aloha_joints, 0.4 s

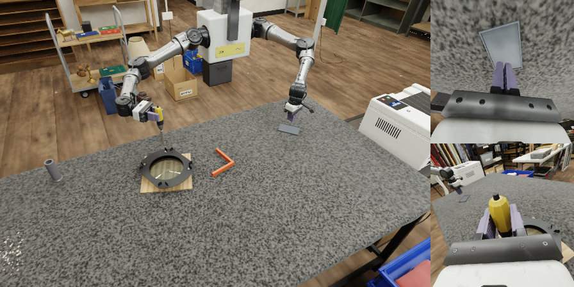R joints 43 75 -42 57 -12 67 -94, 550 -616 260, 70 71 -6, 71 -70 1, 29. L joints 88 16 -109 66 97 -71 65, 632 97 75, 0 0 -100, 27 -96 0, 3. Torso joints 276. Base. Camera 1556 -838 942, -68 34 -65, 44 90 0
[1.535, 0.282, -1.909, 1.156, 1.686, -1.240, 1.135, 0.03, 0.750, 1.301, -0.738, 1.002, -0.213, 1.167, -1.643, 0.31, 0.276, 0.000, 0.000, 0.000]

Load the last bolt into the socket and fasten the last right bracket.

[1.532, 0.280, -1.898, 1.149, 1.702, -1.247, 1.134, 0.00, 0.725, 1.309, -0.727, 1.041, -0.187, 1.154, -1.662, 0.00, 0.276, 0.000, 0.000, 0.000]
